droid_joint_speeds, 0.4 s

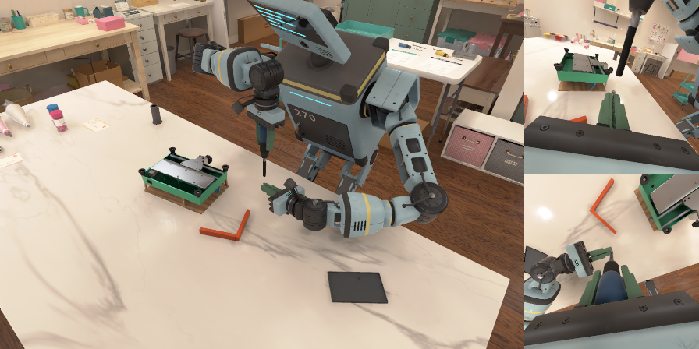R joints 141 7 -86 88 -70 97 -87, 453 35 280, 1 0 -100, -17 -99 0, 34. L joints 82 46 -71 102 -35 46 -88, 456 44 114, -14 -98 -14, -99 14 0, 2. Torso joints 356. Base. Camera 1126 597 827, -61 -52 -60, -65 76 1

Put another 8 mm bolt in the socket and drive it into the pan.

[-0.05, 0.02, -0.03, 0.06, -0.05, -0.05, 0.02, 1.00, 0.00, 0.00, 0.00, 0.00, 0.00, 0.00, 0.00, 1.00, 0.000, 0.000, 0.000, 0.000]
